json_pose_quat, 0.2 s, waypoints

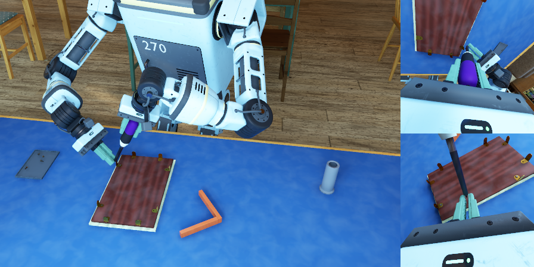R 437 -46 67, 0 76 -66, 100 0 0, 7. L 437 42 210, -2 -47 -88, 46 -79 41, 32. Base. Camera 1200 628 878, -74 -34 -59, -42 91 0
{"right": {"position": [0.437, -0.046, 0.067], "rotation": [0.294, -0.644, -0.643, -0.293], "gripper": 0.007}, "left": {"position": [0.437, 0.042, 0.210], "rotation": [0.234, 0.944, 0.225, -0.064], "gripper": 0.032}, "base": [0.000, 0.000, 0.000]}

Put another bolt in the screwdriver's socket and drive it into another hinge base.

{"right": {"position": [0.438, -0.054, 0.070], "rotation": [0.290, -0.640, -0.648, -0.294], "gripper": 0.009}, "left": {"position": [0.434, 0.045, 0.215], "rotation": [0.229, 0.947, 0.217, -0.063], "gripper": 0.000}}
